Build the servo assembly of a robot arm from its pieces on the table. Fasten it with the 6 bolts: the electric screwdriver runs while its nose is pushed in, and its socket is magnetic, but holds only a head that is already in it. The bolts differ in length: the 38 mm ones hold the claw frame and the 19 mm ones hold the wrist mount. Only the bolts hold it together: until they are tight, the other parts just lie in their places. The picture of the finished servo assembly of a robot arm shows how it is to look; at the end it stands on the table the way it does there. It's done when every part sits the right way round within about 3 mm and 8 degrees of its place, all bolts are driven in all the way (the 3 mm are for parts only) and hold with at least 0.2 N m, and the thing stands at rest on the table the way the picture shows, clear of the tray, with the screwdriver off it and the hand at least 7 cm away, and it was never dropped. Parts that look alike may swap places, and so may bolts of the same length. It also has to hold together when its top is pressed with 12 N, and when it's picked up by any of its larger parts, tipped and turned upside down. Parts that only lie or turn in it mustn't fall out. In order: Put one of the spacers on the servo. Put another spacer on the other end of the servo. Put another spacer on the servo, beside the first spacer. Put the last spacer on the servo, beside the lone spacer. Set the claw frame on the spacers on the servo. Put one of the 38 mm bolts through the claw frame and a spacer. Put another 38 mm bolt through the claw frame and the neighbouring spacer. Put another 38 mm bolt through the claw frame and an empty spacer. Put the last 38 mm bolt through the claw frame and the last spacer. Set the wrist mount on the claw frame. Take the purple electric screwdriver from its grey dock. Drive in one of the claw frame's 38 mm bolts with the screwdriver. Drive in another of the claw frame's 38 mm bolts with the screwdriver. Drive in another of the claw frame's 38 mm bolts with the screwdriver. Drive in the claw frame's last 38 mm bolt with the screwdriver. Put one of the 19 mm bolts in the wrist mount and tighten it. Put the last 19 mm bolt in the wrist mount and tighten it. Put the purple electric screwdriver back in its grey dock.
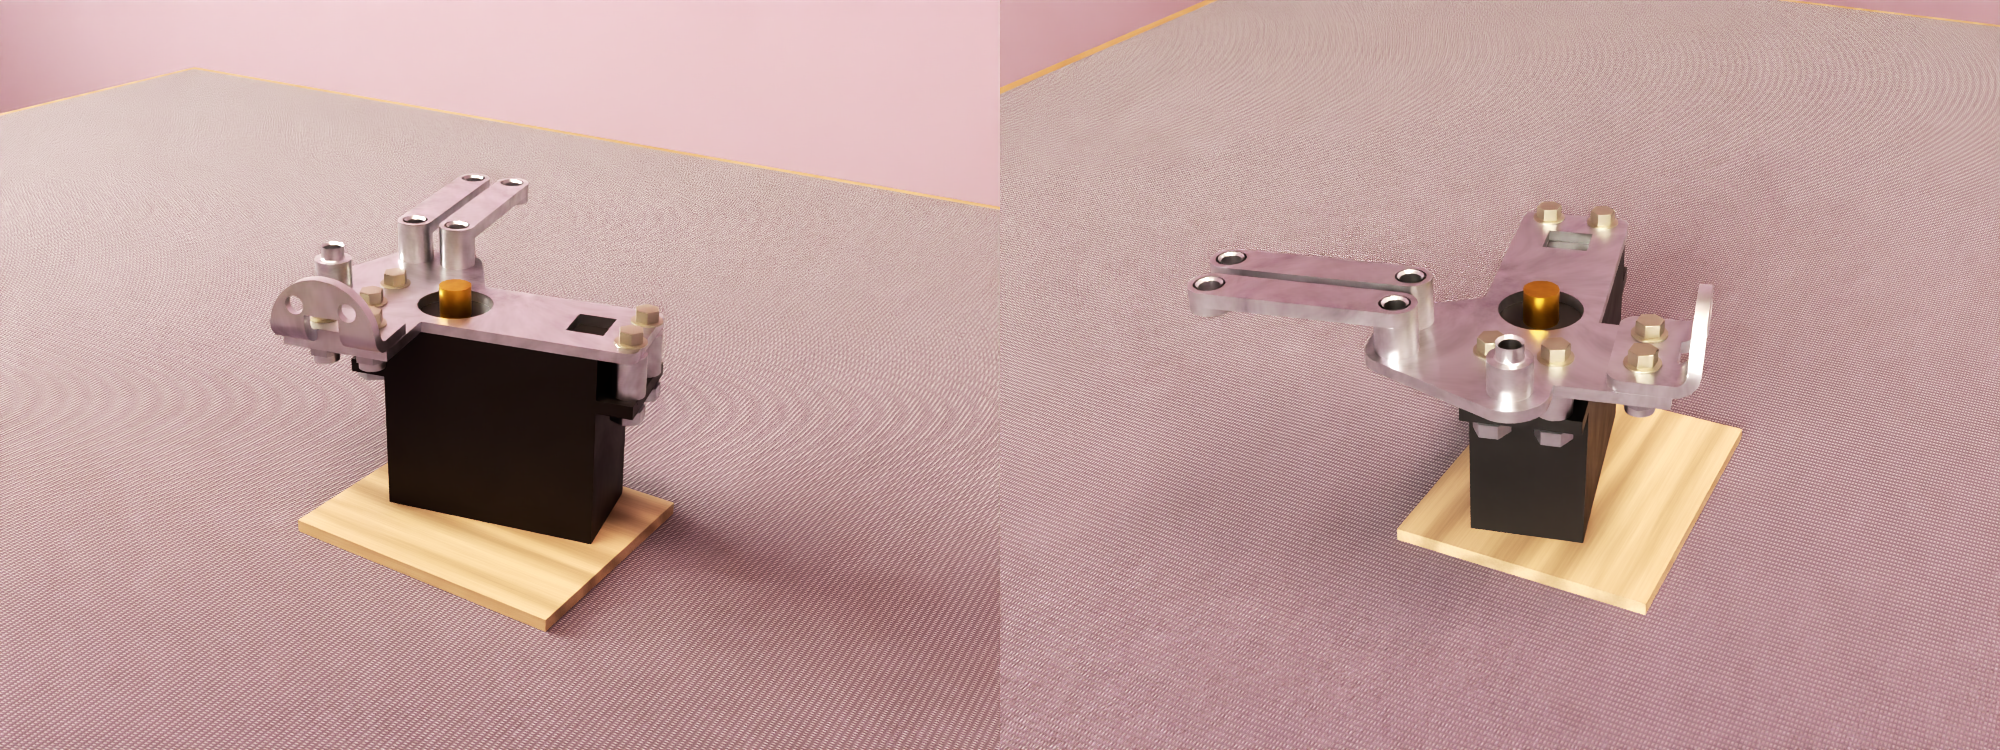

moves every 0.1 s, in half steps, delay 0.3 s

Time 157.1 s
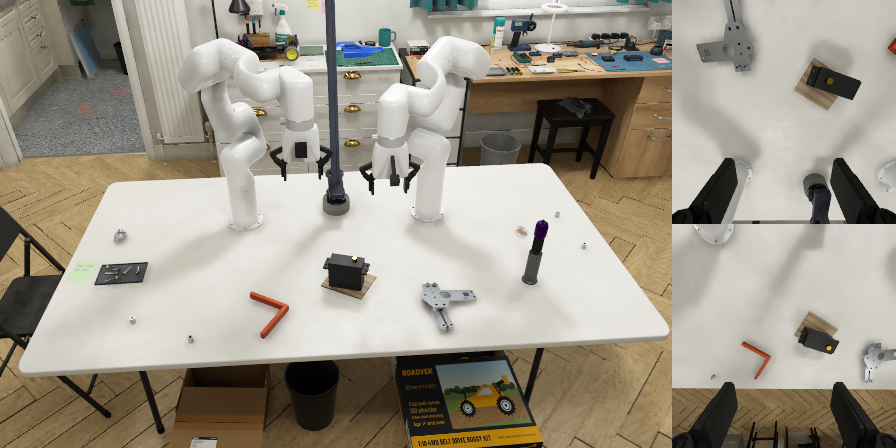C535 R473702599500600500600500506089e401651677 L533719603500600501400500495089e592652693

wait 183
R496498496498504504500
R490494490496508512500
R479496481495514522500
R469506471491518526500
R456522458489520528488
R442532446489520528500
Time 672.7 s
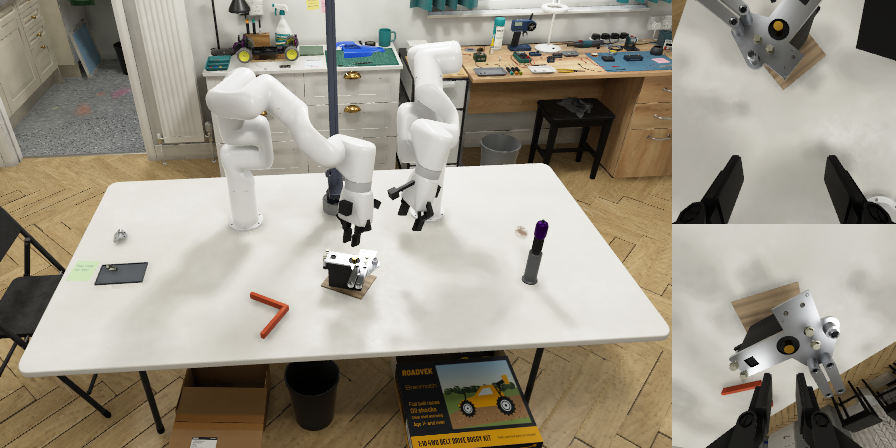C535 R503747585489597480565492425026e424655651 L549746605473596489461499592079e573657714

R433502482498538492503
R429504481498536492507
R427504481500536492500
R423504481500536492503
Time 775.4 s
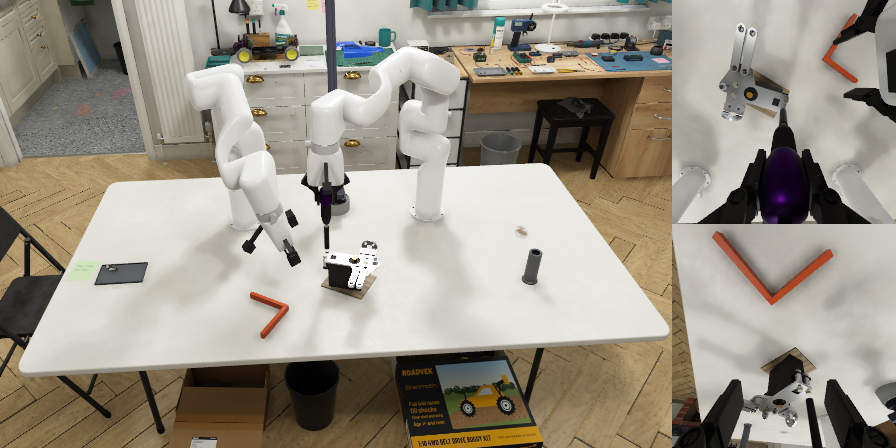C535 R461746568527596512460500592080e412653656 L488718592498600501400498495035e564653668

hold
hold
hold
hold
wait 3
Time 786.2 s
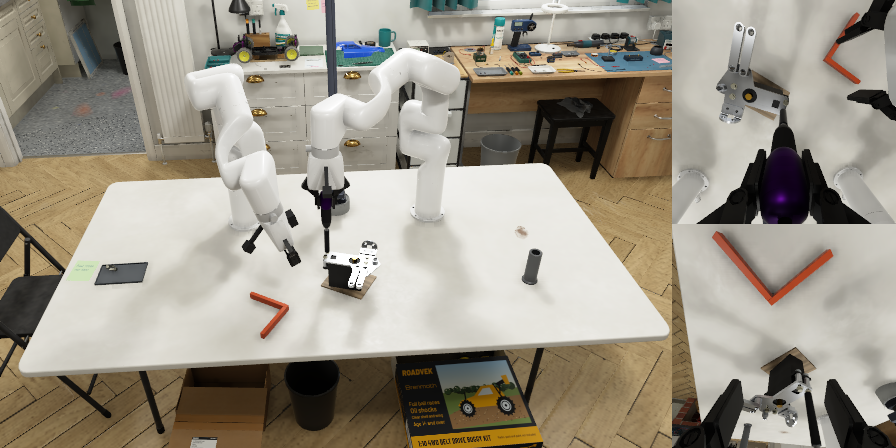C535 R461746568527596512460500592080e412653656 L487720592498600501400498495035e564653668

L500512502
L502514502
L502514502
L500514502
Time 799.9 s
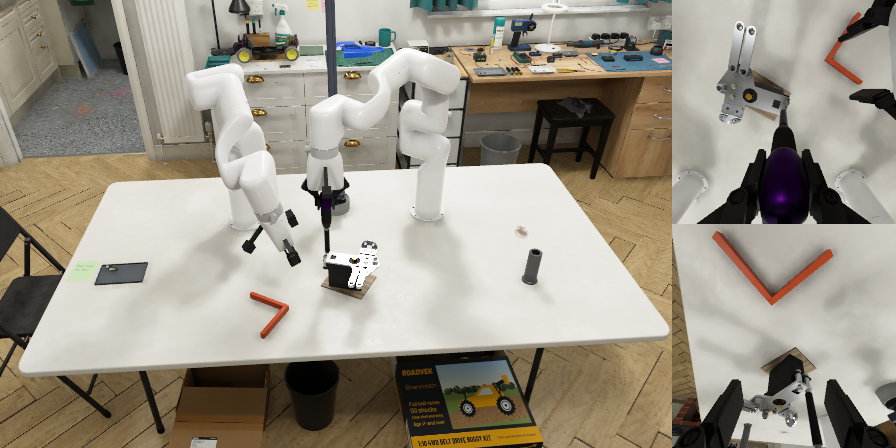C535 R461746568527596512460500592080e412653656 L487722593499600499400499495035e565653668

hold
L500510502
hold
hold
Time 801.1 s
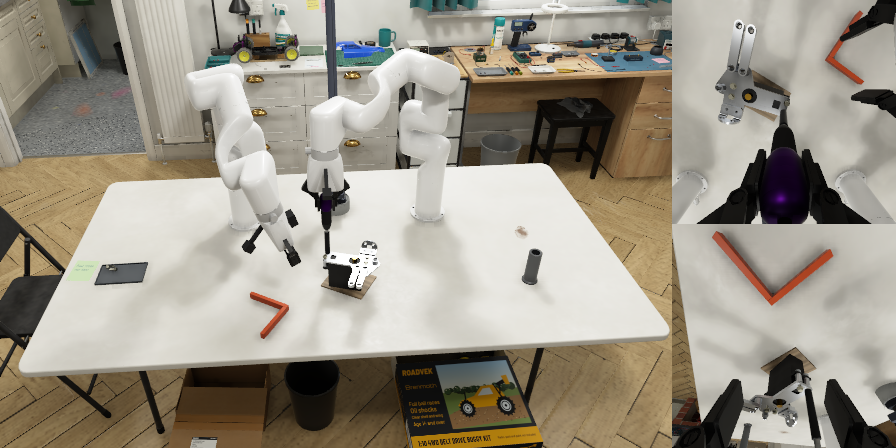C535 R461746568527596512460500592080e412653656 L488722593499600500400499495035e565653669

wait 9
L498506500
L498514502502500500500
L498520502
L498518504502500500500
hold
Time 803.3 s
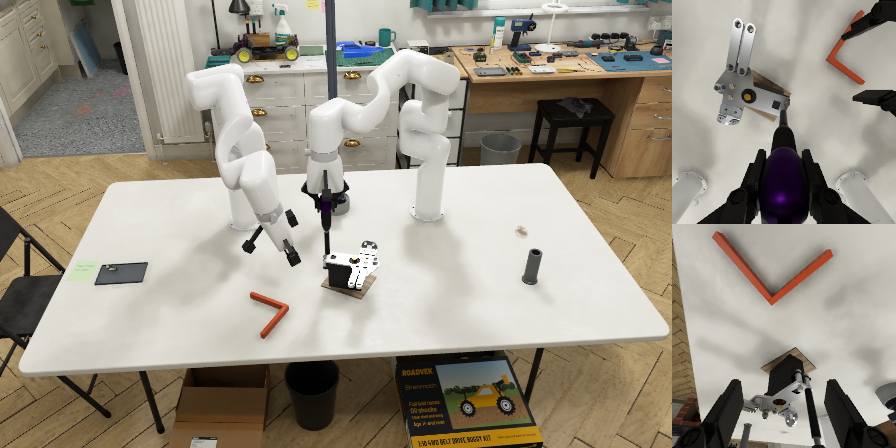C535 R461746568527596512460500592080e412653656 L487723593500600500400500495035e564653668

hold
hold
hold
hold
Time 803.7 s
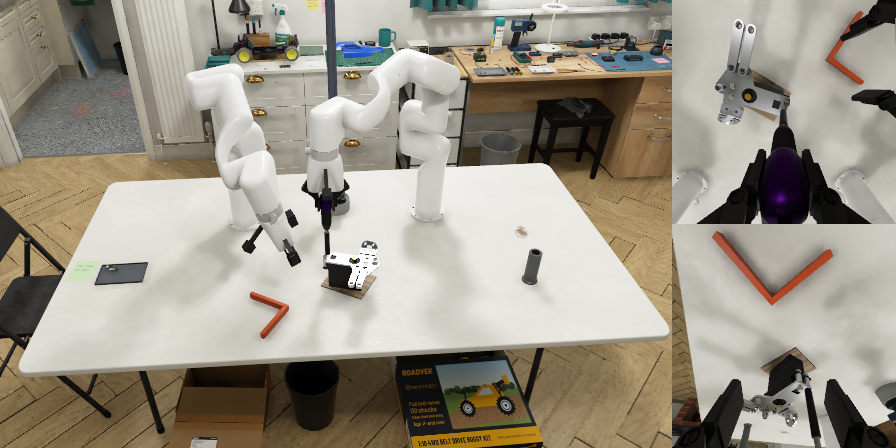C535 R461746568527596512460500592080e412653656 L487722593499600500400499495035e565653668

hold
hold
hold
hold
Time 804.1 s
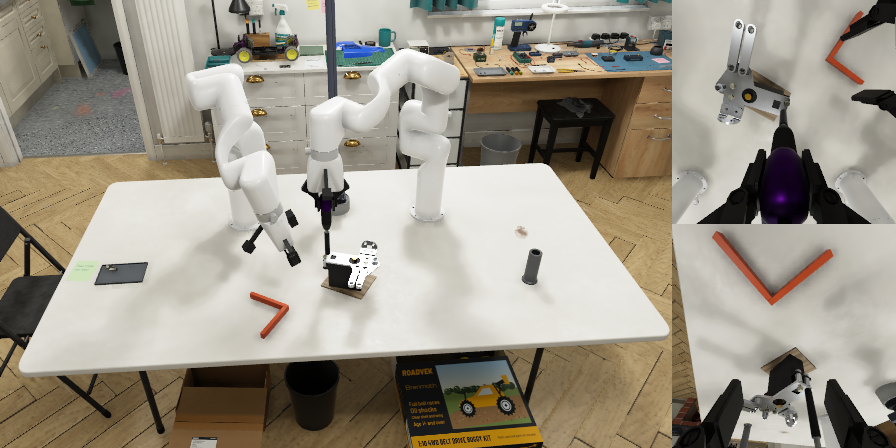C535 R461746568527596512460500592080e412653656 L487722593499600500400499495035e565653668

hold
L500500500
L500498500
L502498500500500504500
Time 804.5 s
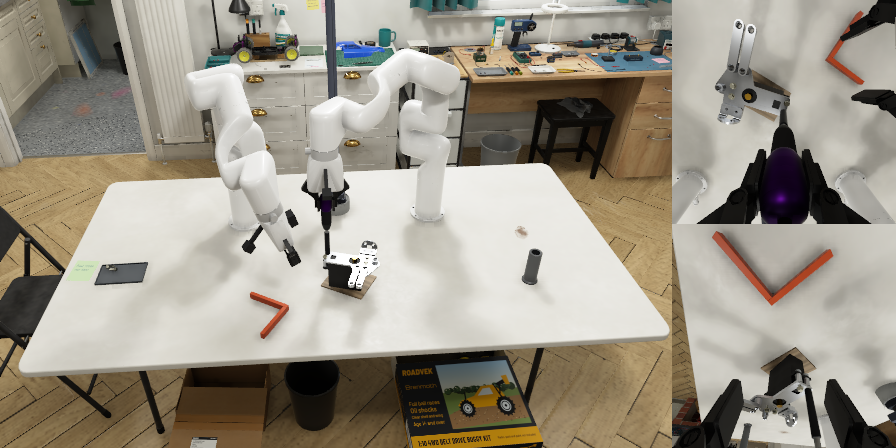C535 R461746568527596512460500592080e412653656 L487722593499600500400499495035e565653668

L502496502
L500492500
L498480500
L500468498
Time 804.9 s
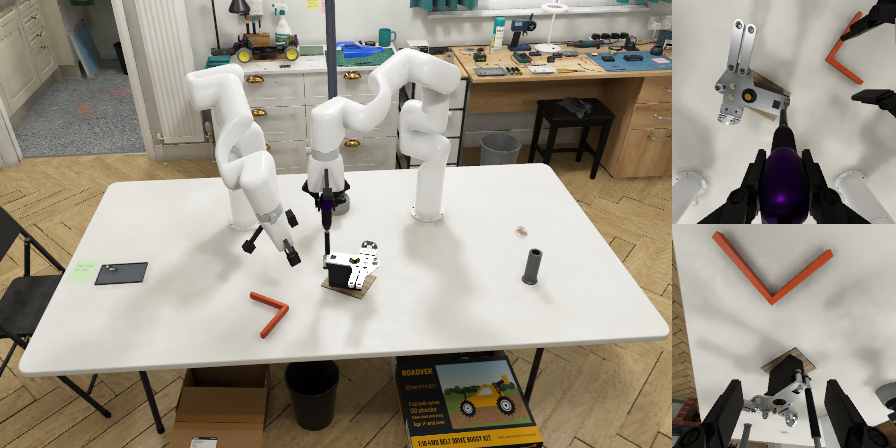C535 R461746568527596512460500592080e412653656 L488722593498600500400498495035e565653669

hold
L502494498
hold
hold
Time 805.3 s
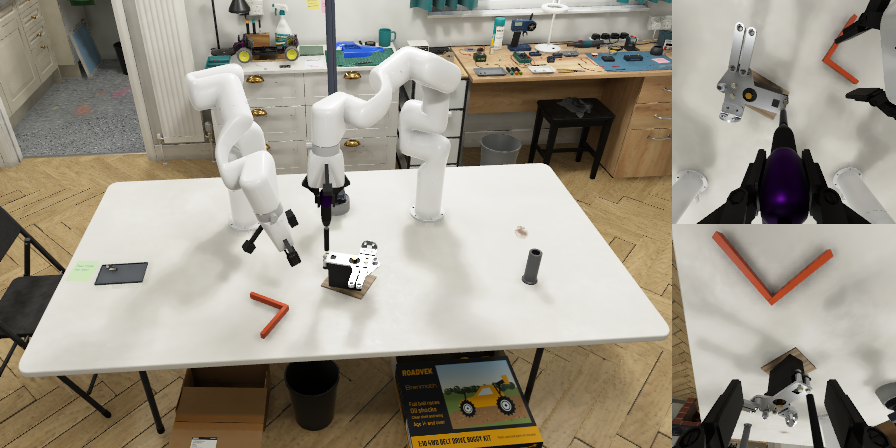C535 R461746568527596512460500592080e412653656 L488718593497600500400497495035e566653669

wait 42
L500496500
L506486498
L514476493
L535478481500500500500
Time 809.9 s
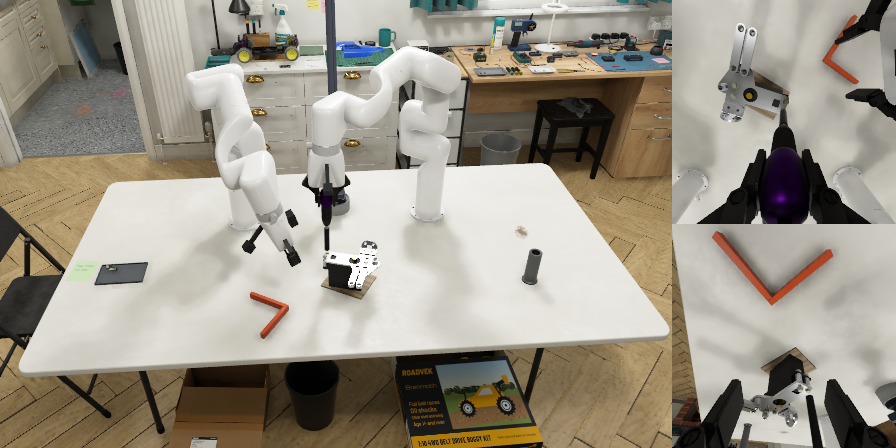C535 R461746568527596512460500592080e412653656 L488718593498600500400498495035e565653669

L557490468
L575498461
L577498461
L575496463
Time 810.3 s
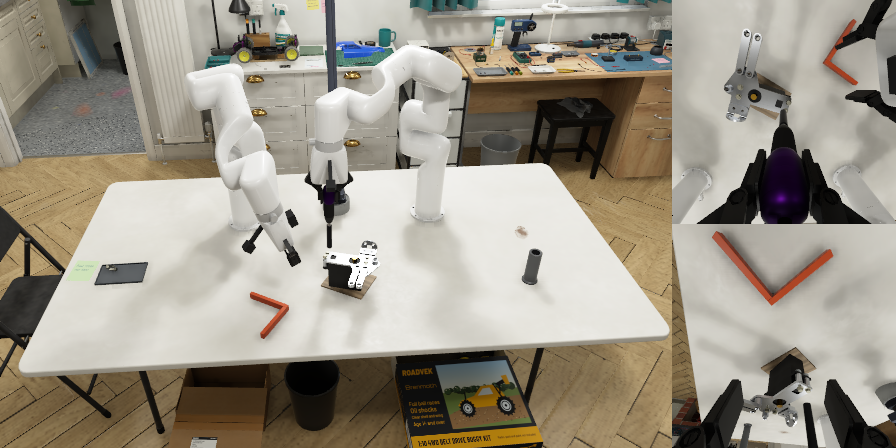C535 R461746568527596512460500592080e412653656 L493715590498600500400498495035e567652670

L571498465500500498500
L551502474
L529512485
L514512493
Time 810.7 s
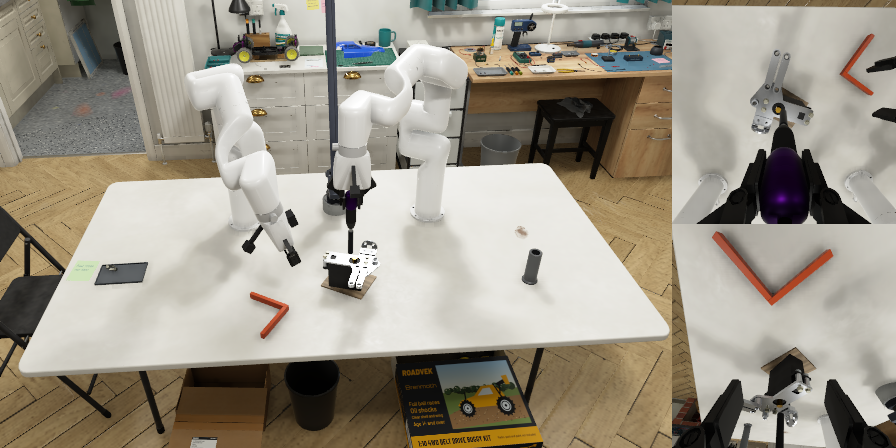C535 R461746568527596512460500592080e412653656 L509715582498600500400498495035e570652672

hold
hold
hold
hold
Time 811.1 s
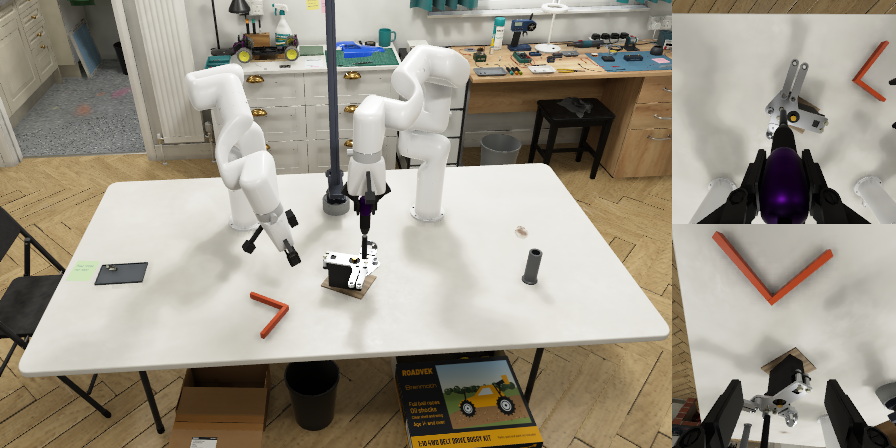C535 R461746568527596512460500592080e412653656 L515717579499600500400499495035e571652672

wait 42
L502500500
L502504502498500498500
L504508504
L502508504
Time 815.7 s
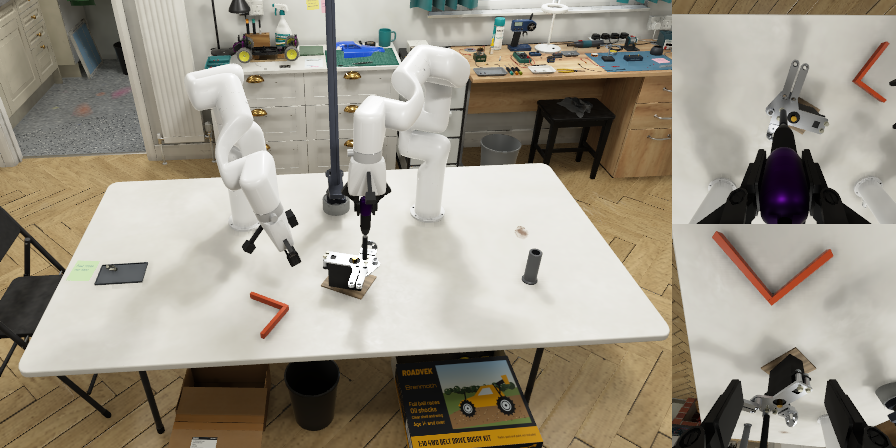C535 R461746568527596512460500592080e412653656 L515717579499600500400498495035e571652672

L502506500
L500506500
L500506500
L500508500
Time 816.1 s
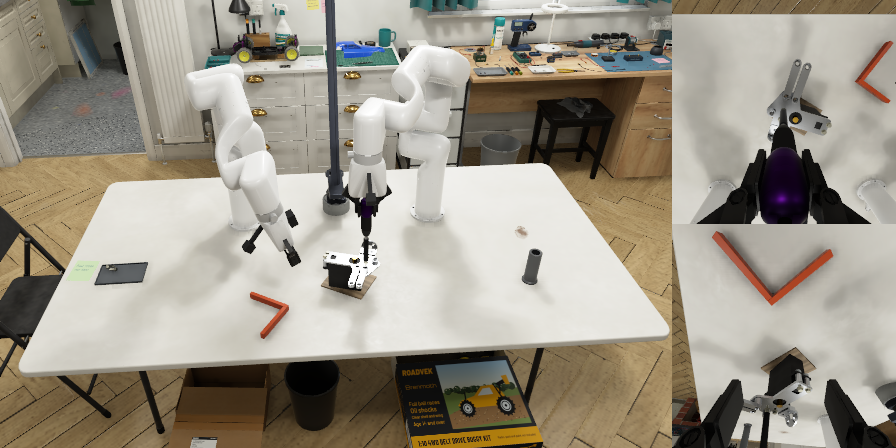C535 R461746568527596512460500592080e412653656 L516719579499600499400499495035e571651673

L500506500
L500506500
L500506500
L500508500
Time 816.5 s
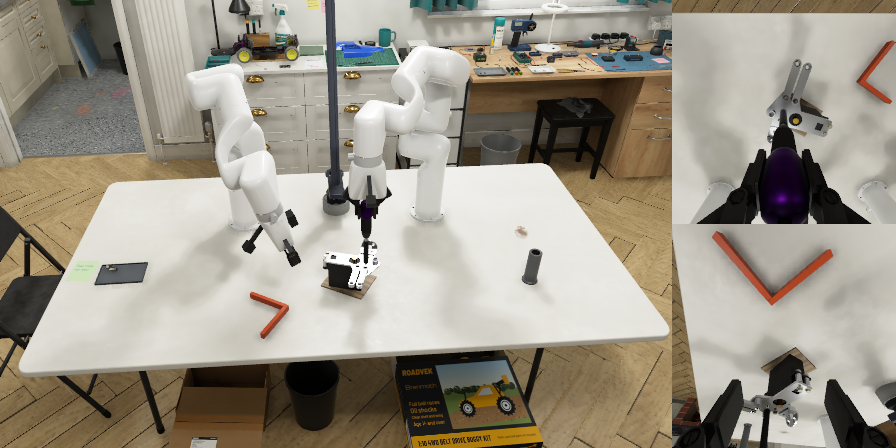C535 R461746568527596512460500592080e412653656 L516721579499600499400499495035e571651672

L500512500
L500512500
L500512502
hold
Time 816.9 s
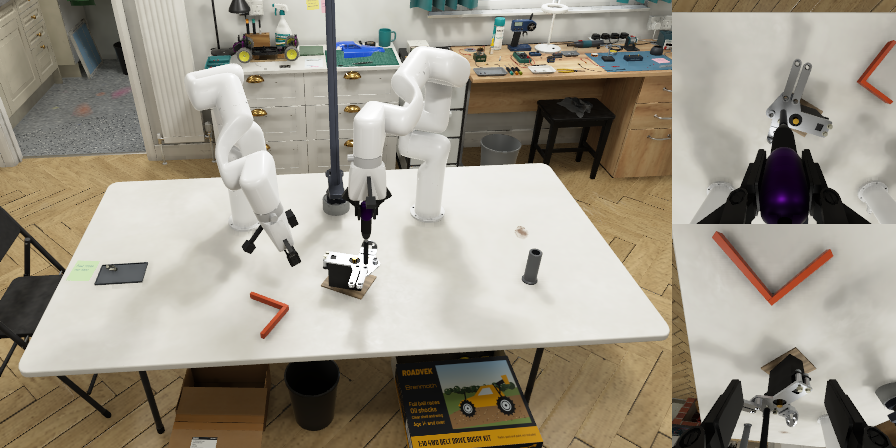C535 R461746568527596512460500592080e412653656 L516721579499600499400499495035e571652672

hold
L500510500
hold
L500512500
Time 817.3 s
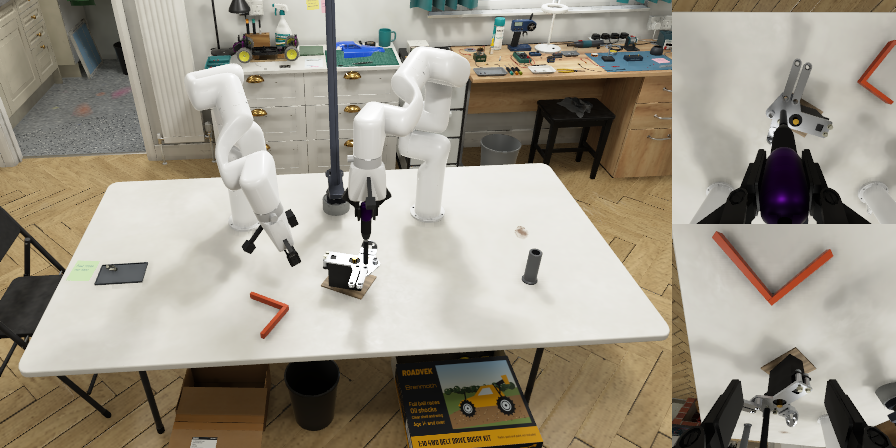C535 R461746568527596512460500592080e412653656 L516722579499600499400499495035e571652672

L502512502500500500500
hold
hold
hold
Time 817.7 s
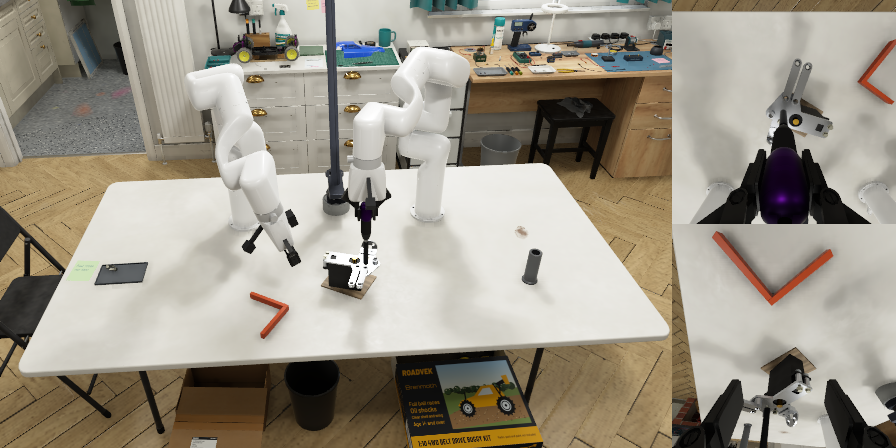C535 R461746568527596512460500592080e412653656 L516722579500600499400500495035e571652672

L502512500
hold
L502512500
hold
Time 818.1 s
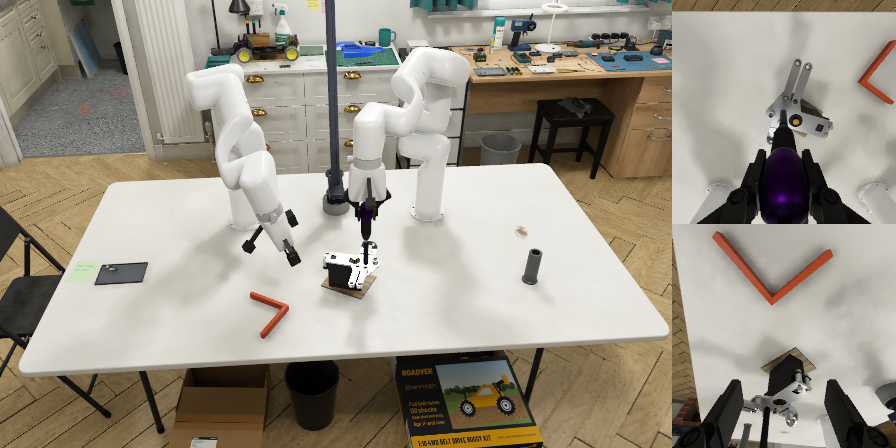C535 R461746568527596512460500592080e412653656 L516722579499600499400499495035e571652672

L500512500
hold
L500510502
hold
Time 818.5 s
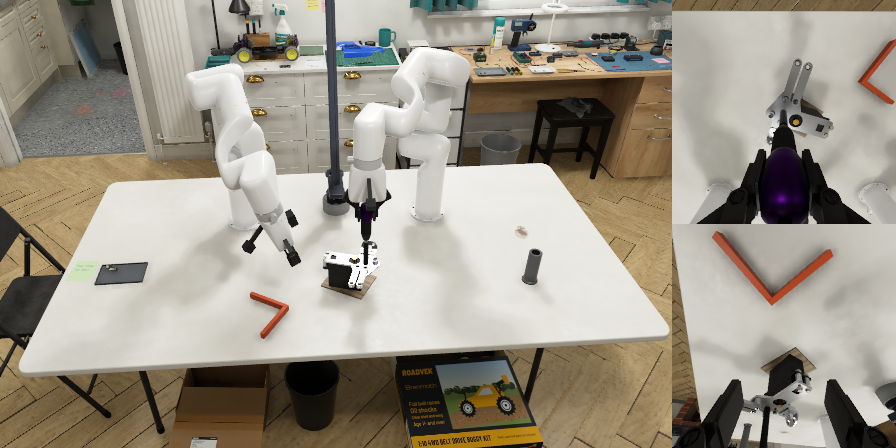C535 R461746568527596512460500592080e412653656 L516722579499600499400499495035e571652672

hold
L502510502
hold
L502510502
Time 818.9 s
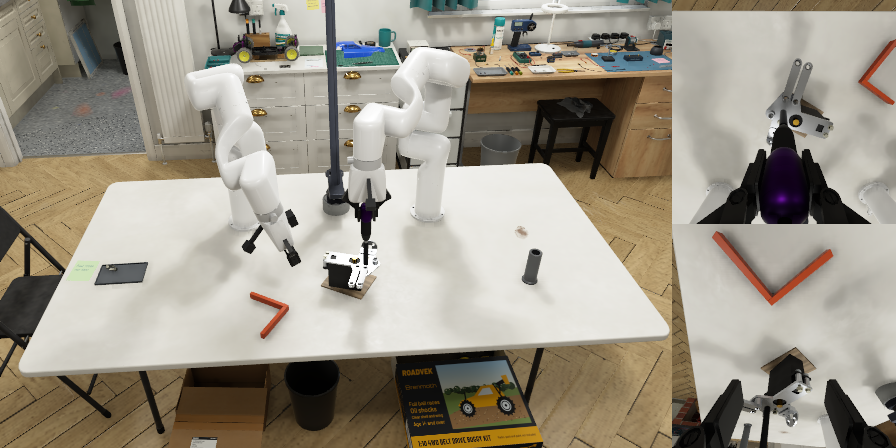C535 R461746568527596512460500592080e412653656 L516722579500600499400500495035e571652672

L502510502
L502512502
hold
hold
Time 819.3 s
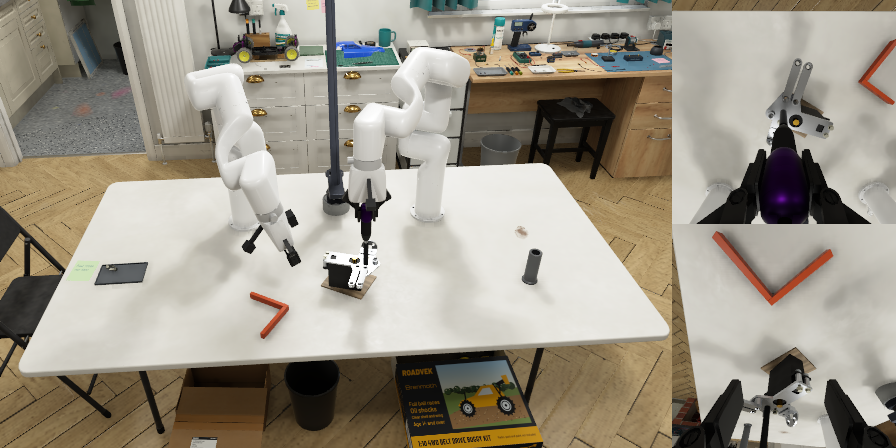C535 R461746568527596512460500592080e412653656 L516723579499600499400499495035e571652672

hold
L500512502
hold
hold
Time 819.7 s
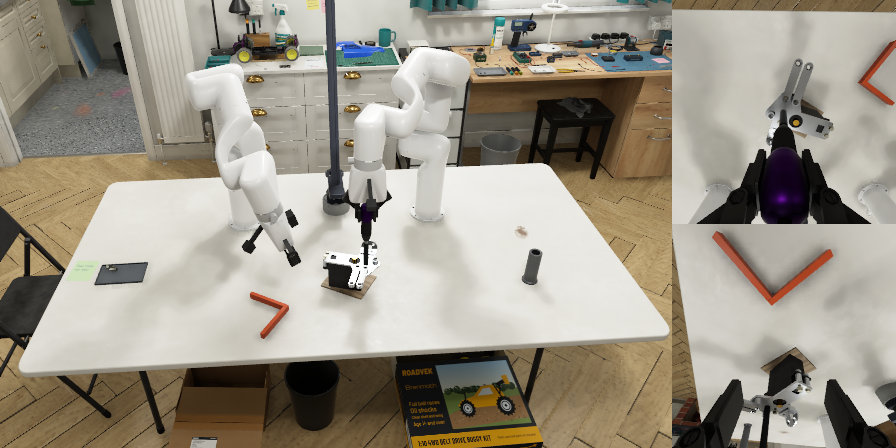C535 R461746568527596512460500592080e412653656 L516723579499600499400499495035e571652672

L500512502
hold
hold
L502514502
hold
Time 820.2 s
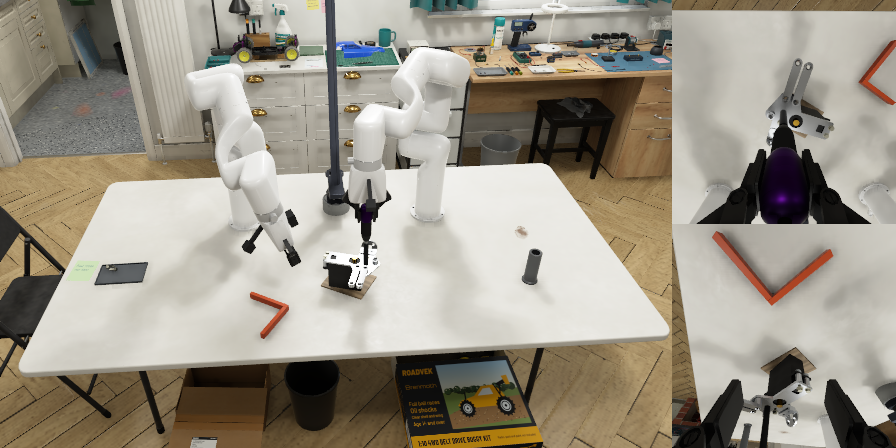C535 R461746568527596512460500592080e412653656 L516723579499600499400499495035e571652672

L502512500
hold
hold
hold
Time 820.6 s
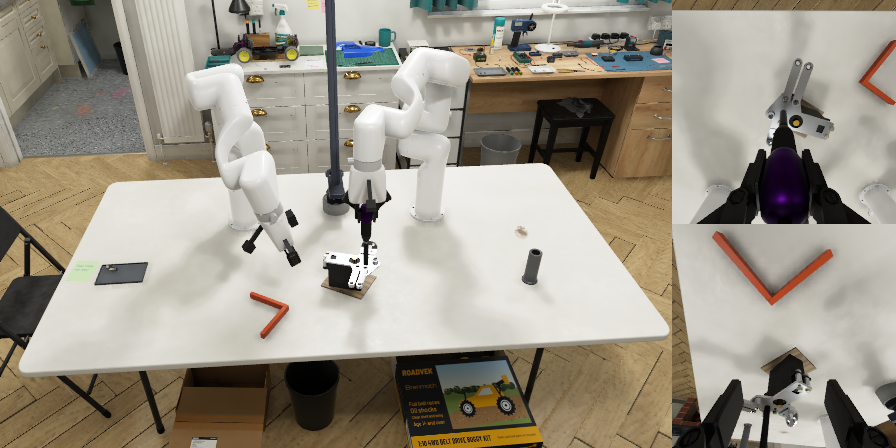C535 R461746568527596512460500592080e412653656 L516723579499600499400499495035e571652672

hold
L500510502498500498500
L498506504498500496500
L498504504
L500504502
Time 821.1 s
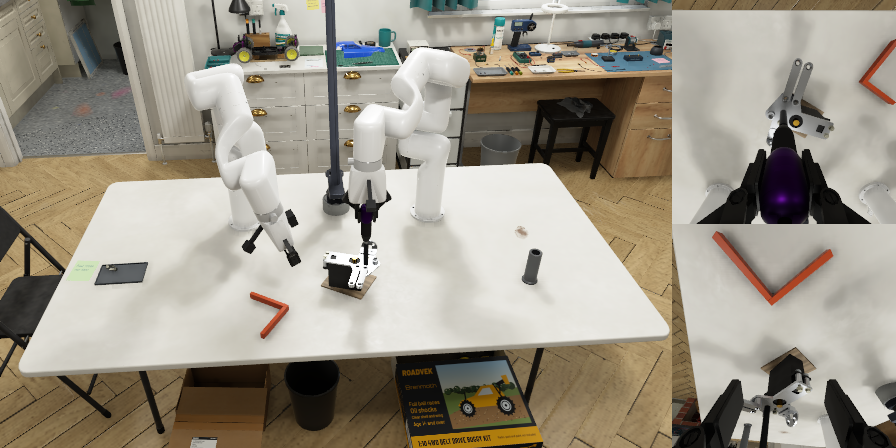C535 R461746568527596512460500592080e412653656 L516723579500600499400499495035e571652672

L502490500
L502476500
L502476500
L500482500
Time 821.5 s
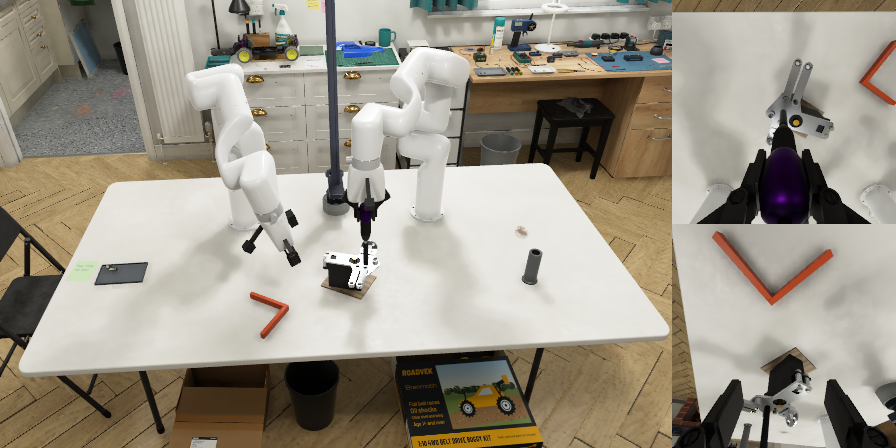C535 R461746568527596512460500592080e412653656 L515722580501600498400500495035e571652672

hold
hold
hold
hold
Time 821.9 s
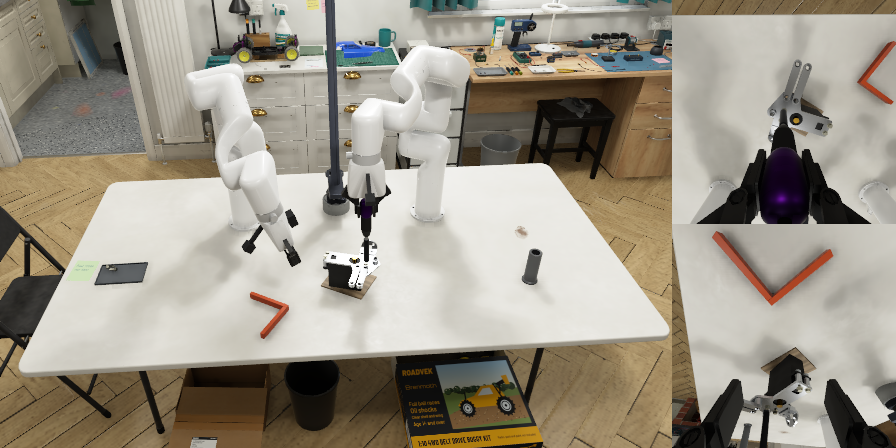C535 R461746568527596512460500592080e412653656 L515719580501600499400501495035e571652672

L498488500
L496472500
L476468507
L448478514
L423494521
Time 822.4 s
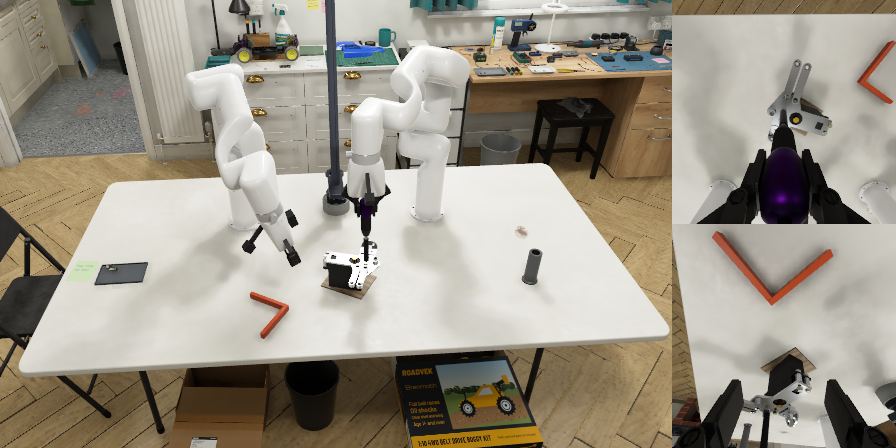C535 R461746568527596512460500592080e412653656 L515717580501600498400501495035e571652672

L419500521500500502500
L417502521500500504500
L417500521
L433502516500500502500
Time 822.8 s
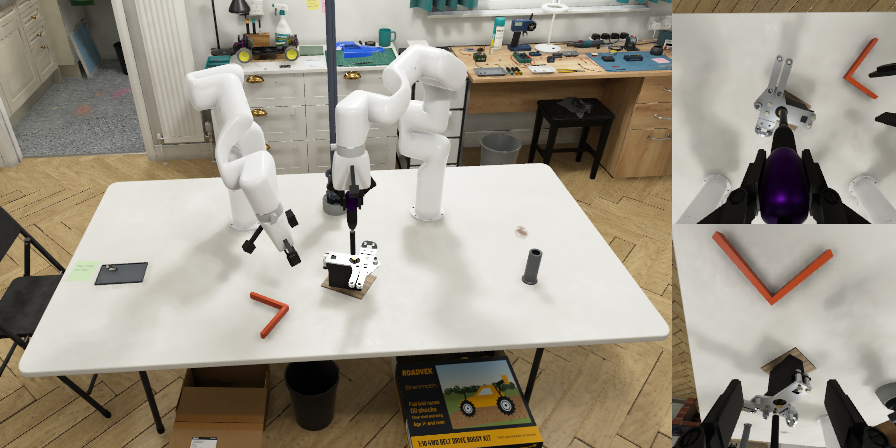C535 R462746568527596512460499592080e412653656 L501714583501600499400500495035e567653669

L454510512
L478512507
hold
hold
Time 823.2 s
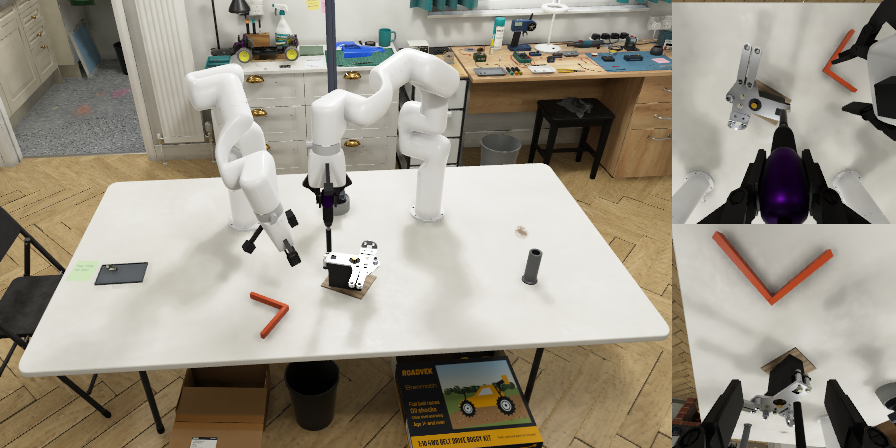C535 R461746568527596512460500592080e412653656 L487716587499600499400499495035e563654664

L502498500
hold
hold
hold
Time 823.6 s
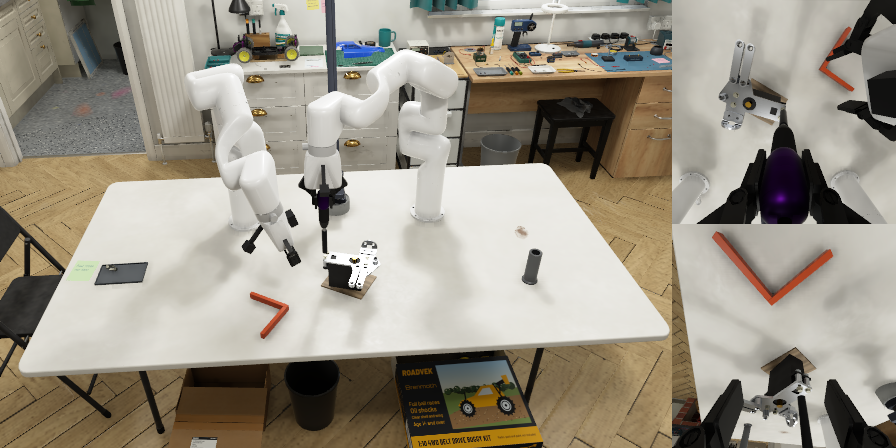C535 R461746568527596512460500592080e412653656 L486717587499600499400499495035e563655664

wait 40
L500500500
L500504498
L500506498
L500508498
L500508500
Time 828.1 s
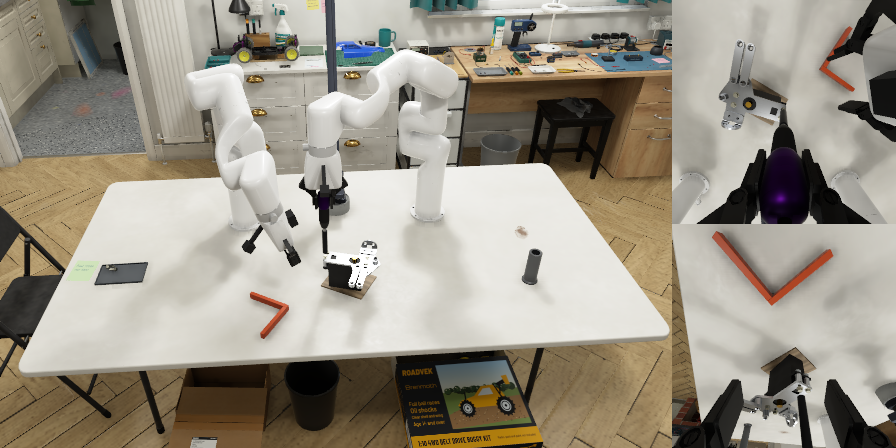C535 R461746568527596512460500592080e412653656 L486718587499600499400499495035e563655664

L500508500
L498506500
L498506498
L500510500
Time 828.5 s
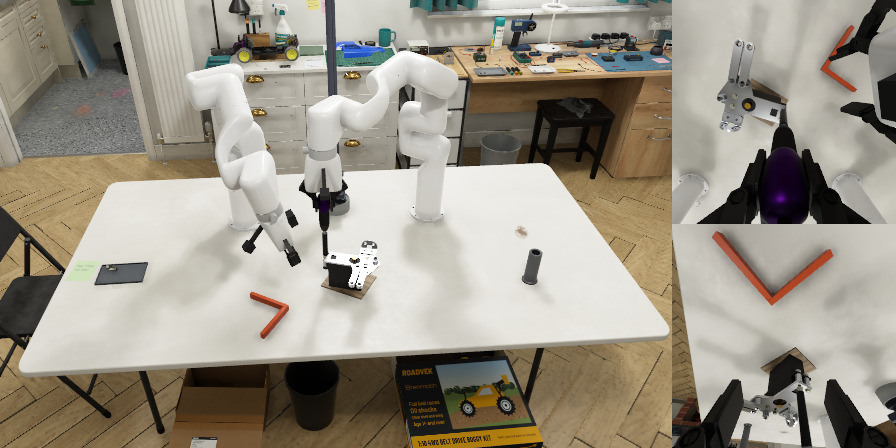C535 R461746568527596512460500592080e412653656 L486719587499600499400499495035e562655664

L502514500
L502516500502500498500
L502516502
L504518502
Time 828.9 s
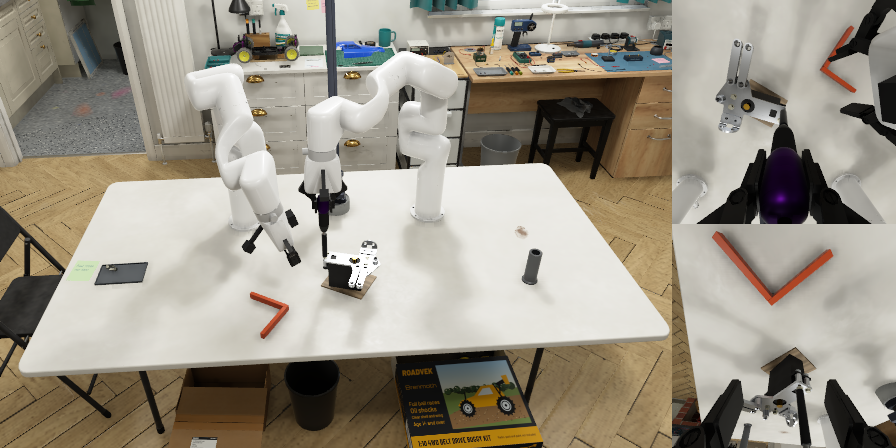C535 R461746568527596512460500592080e412653656 L486720587499600499400499495035e562655664

L504518502
L504520498
hold
hold
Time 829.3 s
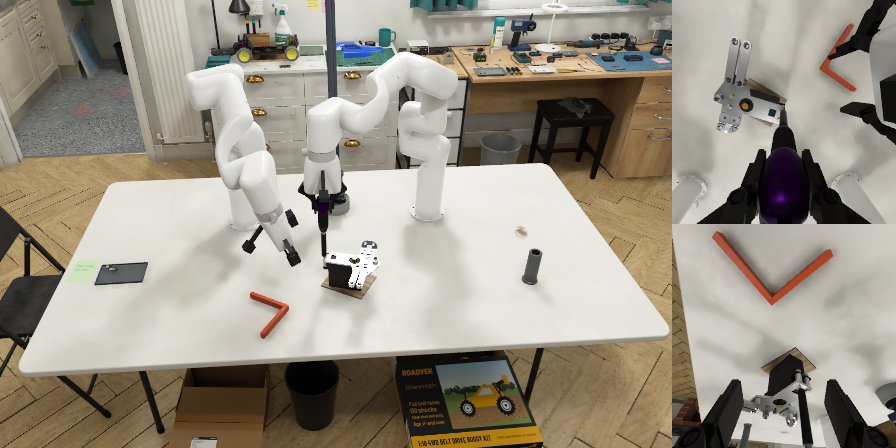C535 R461746568527596512460500592080e412653656 L486721587499600500400499495035e562655663

L504520502
hold
hold
hold
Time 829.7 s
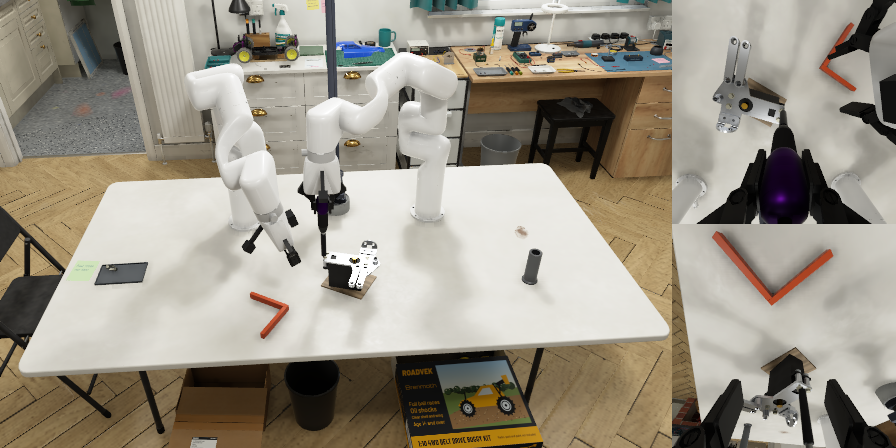C535 R461746568527596512460500592080e412653656 L486721587500600499400500495035e562655663

hold
L500514502
hold
hold
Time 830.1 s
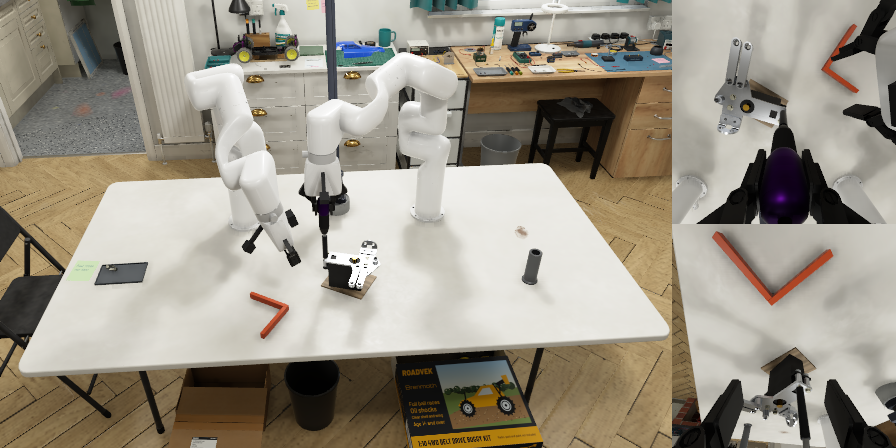C535 R461746568527596512460500592080e412653656 L486722587499600499400499495035e562655664

hold
hold
L502514502
hold
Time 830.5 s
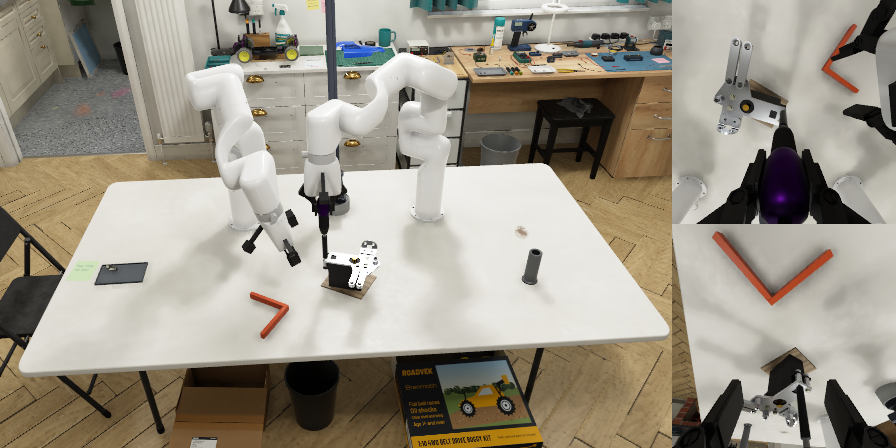C535 R461746568527596512460500592080e412653656 L486722587500600499400499495035e562655663

L502514502
hold
hold
hold
